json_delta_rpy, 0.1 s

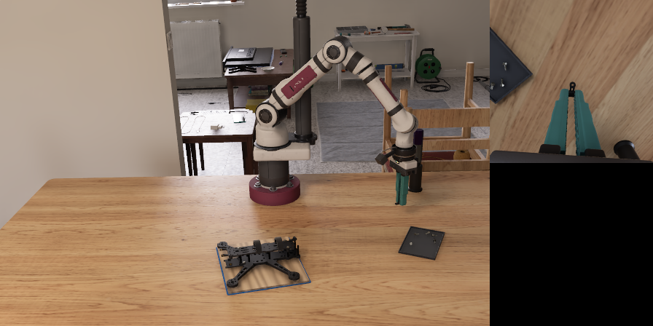R 165 385 57, -1 0 -100, -91 -42 1, 8. Camera 1703 94 830, -92 -10 -38, -9 99 -6

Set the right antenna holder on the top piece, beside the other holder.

{"arm": {"position": {"x": 19.9, "y": -11.2, "z": 1.8}, "rotation": {"roll": 0.1, "pitch": -0.1, "yaw": -1.5}, "grip": 0.01}}
